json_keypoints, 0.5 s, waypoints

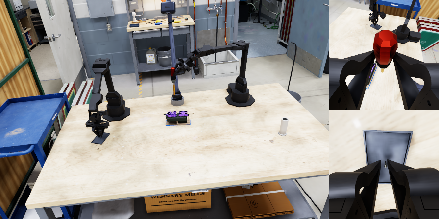R 354 -546 25, -1 0 -100, -29 -96 1, 12. L 188 -24 331, 10 -81 -57, -99 -14 3, 30. Camera 1719 -132 1003, -85 1 -52, 7 99 -9
{"right": {"points": [355.2, -545.6, 145.0, 358.9, -530.9, 24.9, 349.7, -561.4, 25.1]}, "left": {"points": [175.9, 73.8, 399.8, 162.7, -27.4, 331.8, 212.4, -20.5, 330.4]}}

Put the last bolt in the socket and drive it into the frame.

{"right": {"points": [353.8, -548.0, 135.5, 357.8, -533.3, 15.4, 348.5, -563.8, 15.6]}, "left": {"points": [176.1, 73.9, 399.9, 167.8, -26.6, 331.8, 207.3, -21.1, 330.6]}}
